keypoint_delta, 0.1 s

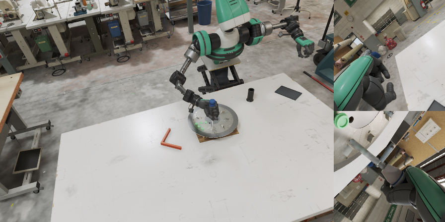R 155 887 914, 18 8 -98, 97 13 18, 0, tips 35 64 102, 20 38 69, 6 36 68, -9 32 64, -22 30 62. L 755 794 1279, 11 91 -41, -23 42 88, 2, tips 17 -34 106, 18 -60 108, 7 -43 74, -10 -40 66, -21 -39 59. Base. Camera 1064, -8 66 75, 99 13 0

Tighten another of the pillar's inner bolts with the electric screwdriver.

R500504500500501500500501500t499502499i500506487m500507489r498510492l500509487 L500500500499502504501498496t500500500i500500500m500500500r500499500l500500500 B500500500
